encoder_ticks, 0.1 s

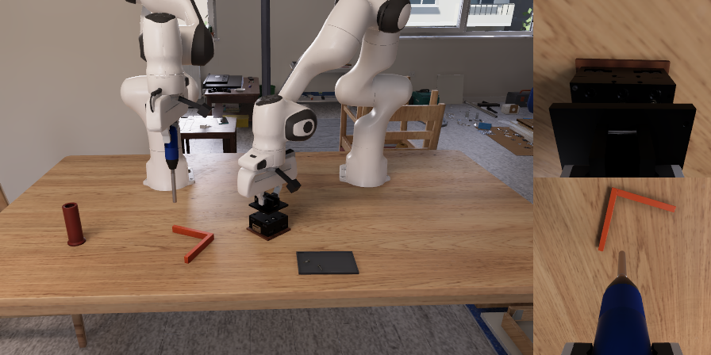R joints 4 -20 9 144 3 56 -69, 471 -259 309, 0 -1 -100, 98 -17 0, 34. L joints 8 22 36 133 -23 32 -76, 421 -9 105, -1 -1 -100, 68 -74 0, 36. Camera 1541 -50 631, -92 3 -38, 3 100 0
2096,1815,2154,3683,2088,2690,1264,34,2137,2298,2453,3561,1782,2407,1189,36

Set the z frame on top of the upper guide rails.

2096,1814,2153,3682,2088,2692,1264,0,2144,2313,2447,3557,1767,2396,1185,26
